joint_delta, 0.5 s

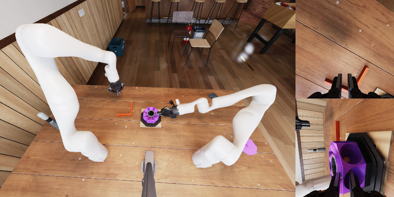R joints -46 83 -59 131 -37 5 55, 353 -72 77, -2 91 -41, 2 -41 -91, 16. L joints -2 26 -14 103 8 52 -46, 482 270 161, 0 0 -100, 50 -87 0, 11. Camera -85 4 819, 62 3 -79, 5 -100 0

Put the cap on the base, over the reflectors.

R474420516506498566475500
